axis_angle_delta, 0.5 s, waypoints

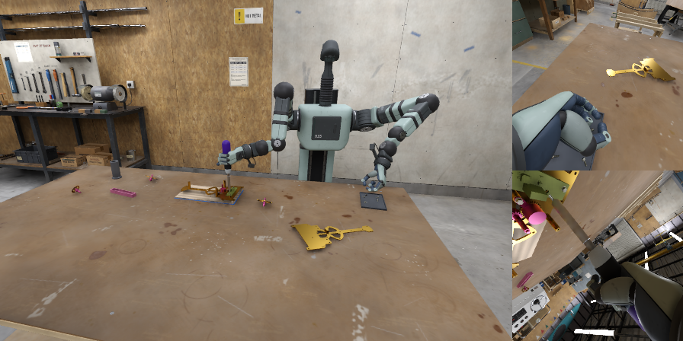R 476 -510 177, -17 -98 -7, 98 -17 -9, 0, tips 29 54 86, 17 31 57, 5 30 57, -7 28 52. L 498 104 70, 4 -78 -63, -85 -36 38, 2, tips 15 -29 91, 15 -50 92, 5 -37 62, -9 -34 55. Base. Camera 1568 -277 526, -94 -6 -34, -6 100 0

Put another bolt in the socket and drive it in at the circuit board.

right position: 0.0 0.1 -0.2; rotation: 0.84 0.00 0.55 0.9; thumb: -0.1 0.2 -0.1; index: 0.0 0.7 -0.9; middle: 0.0 0.8 -0.8; ring: -0.1 1.0 -0.8
left position: 0.0 0.1 0.0; rotation: 0.30 -0.86 -0.40 0.6; gripper: 0.2; thumb: 0.0 0.1 0.0; index: 0.0 0.0 0.0; middle: -0.1 0.0 0.0; ring: 0.0 0.0 -0.1
base: 0.0 0.0 0.0
